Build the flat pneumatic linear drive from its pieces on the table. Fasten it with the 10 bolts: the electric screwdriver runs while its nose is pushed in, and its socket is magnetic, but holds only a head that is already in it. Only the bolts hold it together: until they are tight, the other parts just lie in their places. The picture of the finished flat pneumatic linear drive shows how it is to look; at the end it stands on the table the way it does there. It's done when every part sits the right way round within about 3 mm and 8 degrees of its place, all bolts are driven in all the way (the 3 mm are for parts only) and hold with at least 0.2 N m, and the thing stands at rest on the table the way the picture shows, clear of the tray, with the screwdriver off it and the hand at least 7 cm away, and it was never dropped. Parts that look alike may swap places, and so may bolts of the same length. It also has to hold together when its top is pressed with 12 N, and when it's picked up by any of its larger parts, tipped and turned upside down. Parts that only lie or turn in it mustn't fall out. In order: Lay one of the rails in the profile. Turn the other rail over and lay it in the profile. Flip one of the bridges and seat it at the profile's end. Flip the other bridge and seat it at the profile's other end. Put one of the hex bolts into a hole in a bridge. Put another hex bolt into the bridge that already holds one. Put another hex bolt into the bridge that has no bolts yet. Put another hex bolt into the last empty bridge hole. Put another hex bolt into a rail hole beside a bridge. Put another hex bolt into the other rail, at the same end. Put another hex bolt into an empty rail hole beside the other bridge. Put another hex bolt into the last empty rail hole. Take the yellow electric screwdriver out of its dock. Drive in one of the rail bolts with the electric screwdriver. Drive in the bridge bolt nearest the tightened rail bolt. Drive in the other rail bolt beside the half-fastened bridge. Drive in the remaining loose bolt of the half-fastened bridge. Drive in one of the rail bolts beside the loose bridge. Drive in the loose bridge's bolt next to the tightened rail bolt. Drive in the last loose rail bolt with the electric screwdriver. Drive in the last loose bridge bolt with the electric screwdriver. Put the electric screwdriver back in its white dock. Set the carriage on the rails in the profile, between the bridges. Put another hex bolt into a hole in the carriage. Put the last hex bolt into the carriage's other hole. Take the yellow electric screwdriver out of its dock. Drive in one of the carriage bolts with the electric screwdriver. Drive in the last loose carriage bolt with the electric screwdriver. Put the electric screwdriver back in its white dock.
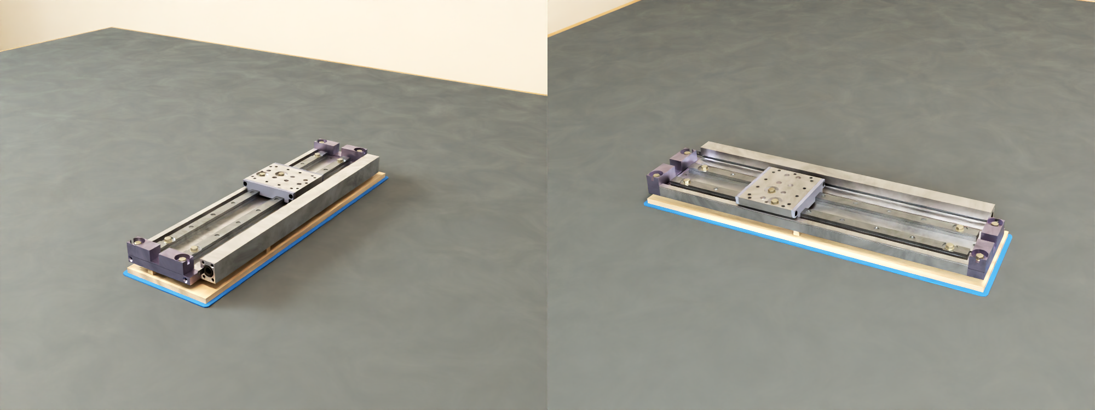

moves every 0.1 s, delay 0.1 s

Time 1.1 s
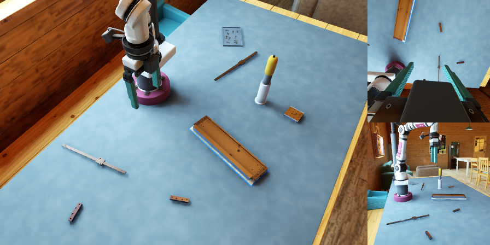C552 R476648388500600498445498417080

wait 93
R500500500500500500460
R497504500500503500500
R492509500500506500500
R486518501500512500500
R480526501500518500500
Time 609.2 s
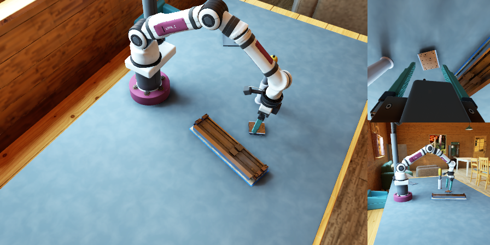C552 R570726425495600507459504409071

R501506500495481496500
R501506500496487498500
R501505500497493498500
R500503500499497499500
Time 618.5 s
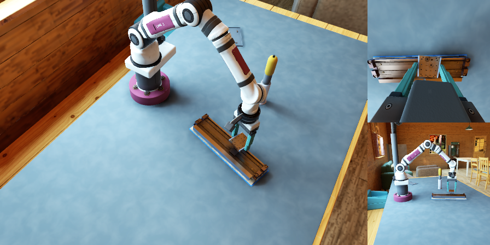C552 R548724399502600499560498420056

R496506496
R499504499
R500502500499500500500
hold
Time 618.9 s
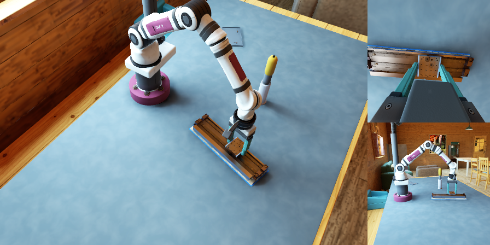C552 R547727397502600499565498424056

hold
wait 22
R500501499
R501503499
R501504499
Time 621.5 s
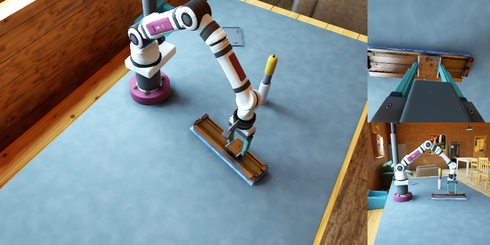C552 R547727397502600499565498424056

R500505499
R500504500
hold
R500501501
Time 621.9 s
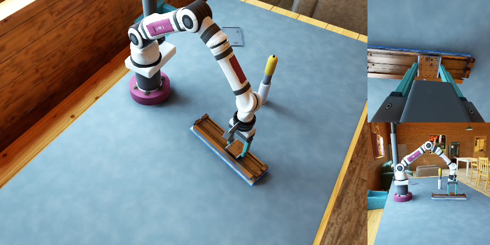C552 R547729397502600499565498424056

R500501500
R501501500
R501501500
R501502501
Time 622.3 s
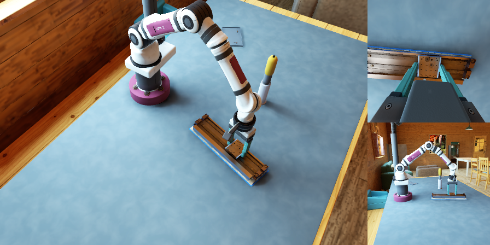C552 R547729397502600499565498424056

R501502501501500500500
R501502500
R501502500
R500502500
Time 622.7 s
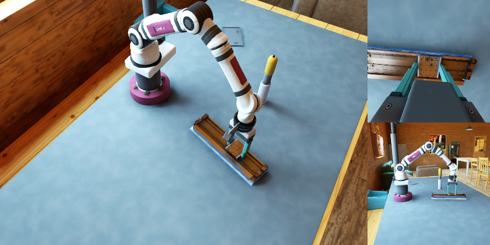C552 R547730397501600499565499424056

hold
R500501500
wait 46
R500500500500500500515
R500500500500500500509
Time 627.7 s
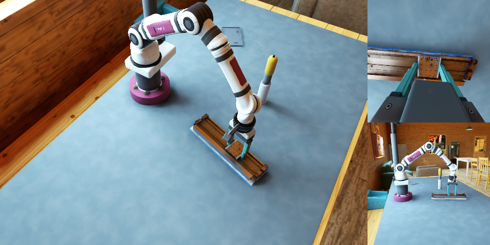C552 R547731397501600499565499424056

hold
hold
R500499500
R500495501
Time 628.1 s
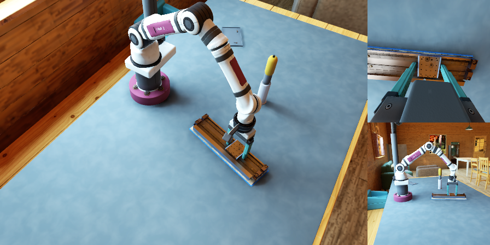C552 R547731397501600499565499424065

R501490504500501500500
R501486511500502500500
R502484521500504500460
R503484532500507500460
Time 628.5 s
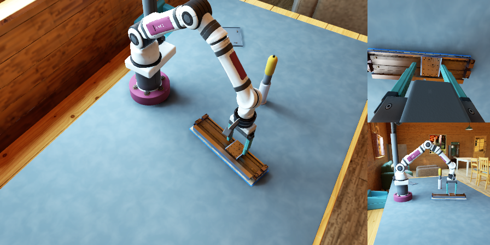C552 R547726400502600499563498422065

R504486542500509500460
R506490549501510500460
R506494554501511500463
R505497555501511500500
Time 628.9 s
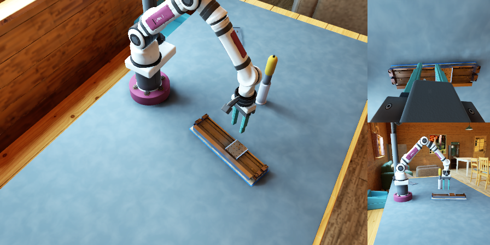C552 R549721419502600498552497415027

R505498555501511500500
R505498556502511500500
R505498556502511500500
R506499556501511500500
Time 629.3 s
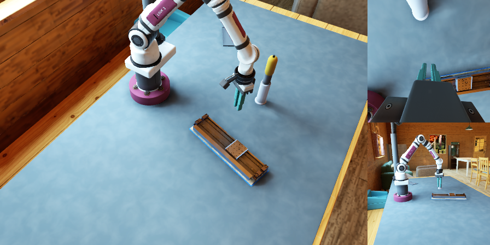C552 R551720442502600498538497408011

R506499556501511500500
R506499556502511500500
R507500557502511500500
R506502557502511500500
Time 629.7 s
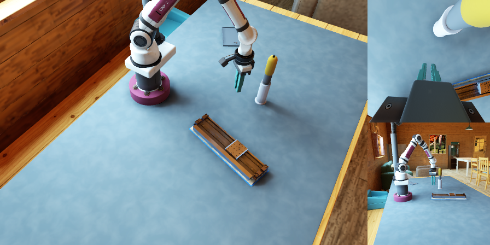C552 R553719465501600497523497403011

R506503557502511500500
R506502556502511500500
R506503556501511500500
R505505556501511500500
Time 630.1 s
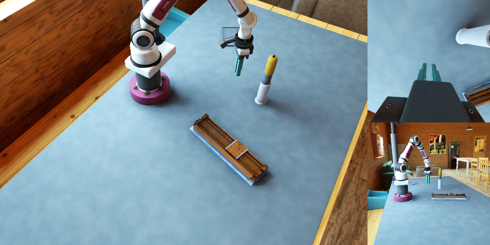C552 R556720488501600497507497400011

R504506556502511499500
R504506557502511499500
R505506557502511500500
R507506556502511500500
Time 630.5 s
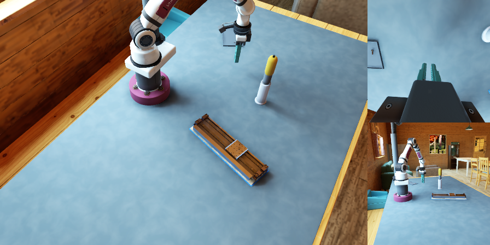C552 R557722511501600496491497400011

R508506555502511499500
R507507555502511499500
R506508554502511500500
R506509552502510500500
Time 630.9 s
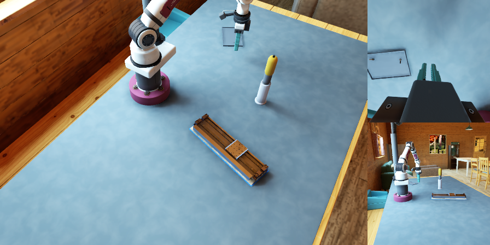C552 R560725534500600497476497403011

R505510547501509499500
R504511539501508499500
R502511528502505500500
R501510516502503500500
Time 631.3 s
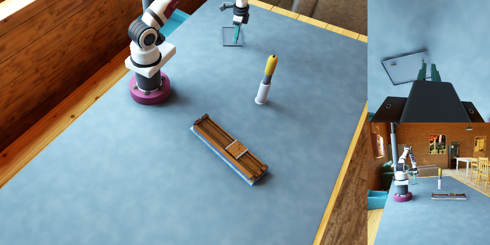C552 R562729552500600497464497407011

R501507508
hold
hold
hold
hold
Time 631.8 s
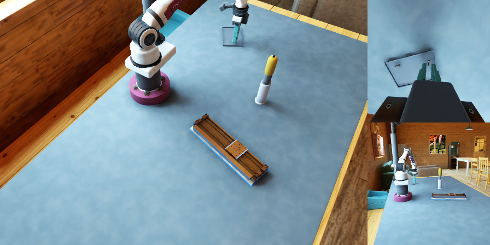C552 R562731555500600498462498407011

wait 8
R500500500500500500503
R499502500
R499503501500500500495
R499504501
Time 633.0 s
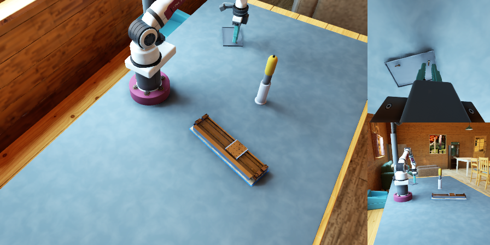C552 R562732555500600498462498407014

R500504500
R500505500
R500505500
R500504500
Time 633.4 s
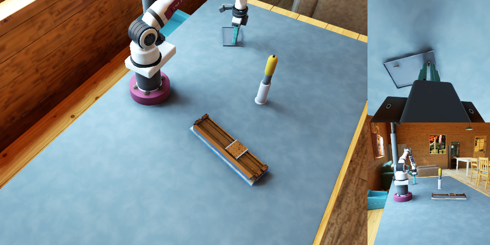C552 R562734555500600498462498407008

R500504500
R500503500
R500502500500500499492
hold
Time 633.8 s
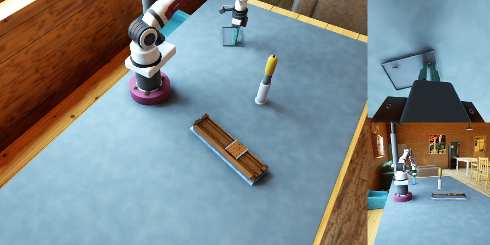C552 R562735555500600498462498407008

hold
hold
hold
hold
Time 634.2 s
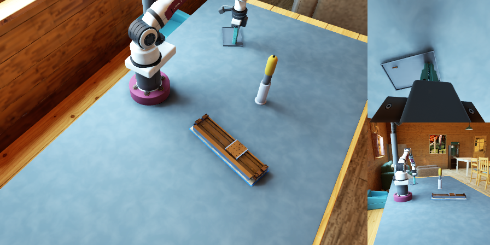C552 R562735555501600498462498407001

hold
hold
hold
hold
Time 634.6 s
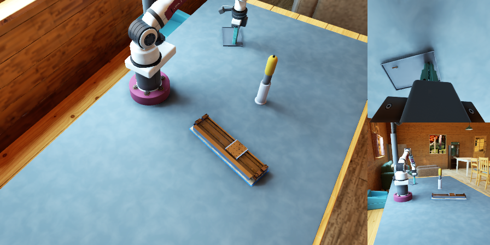C552 R562735555501600498462498407001

R500501500
R500499500
R500497501500501500500
R499494506500505500500
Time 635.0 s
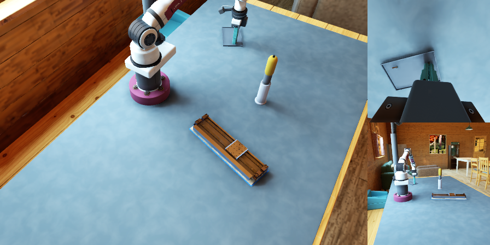C552 R562735555501600498462498407001

R498493511500510500500
R497493517500516500500
R496494523500521500500
R495497526500523500500
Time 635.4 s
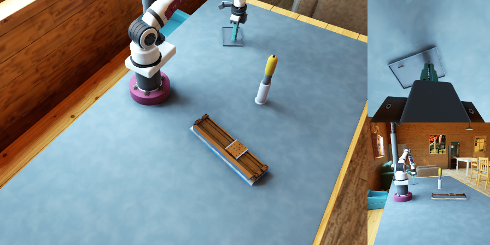C552 R561732559500600498450498414002

R494501526501523500500
R495505522501520500500
R497507516501515500500
R499507509501508500500
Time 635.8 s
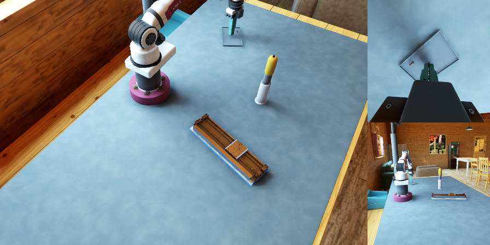C552 R559733570499600497423497436002

R500506504501503500500
R500504501
R500502500500501500515
R500501500500500500507
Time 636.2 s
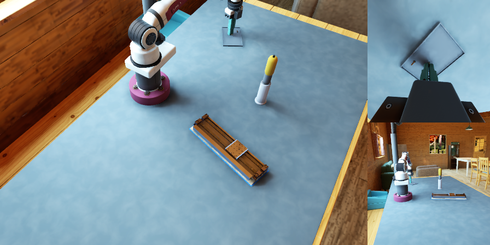C552 R558735572499600498420498440002

hold
hold
hold
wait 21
R501497500
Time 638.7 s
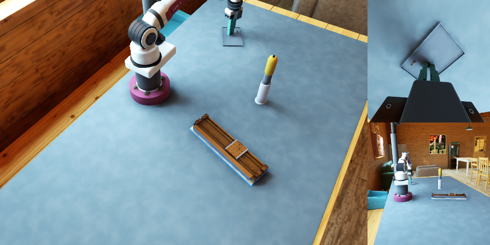C552 R558735572499600498420498440007

R501493499501500501500
R500489499505500503500
R500489499509501506504
R500491500513500510500
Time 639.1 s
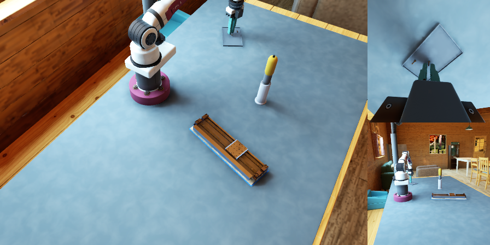C552 R559732572496600503420499440007

R500493500517500514500
R500495499521500517500
R501497499523500518500
R501497499524500518500
